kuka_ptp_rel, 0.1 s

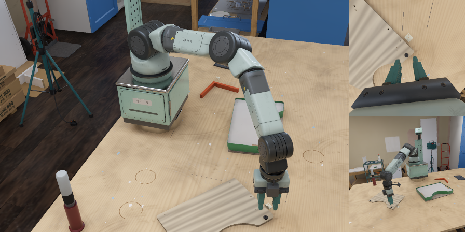R joints 20 74 -34 60 40 56 18, 511 -397 830, 0 0 -100, 96 28 0, 32. Camera 557 -1236 1749, -30 76 -58, 94 34 -5

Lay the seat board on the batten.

PTP_REL {A1 0.14, A2 0.52, A3 0.24, A4 -0.03, A5 0.12, A6 -0.53, A7 -0.12}
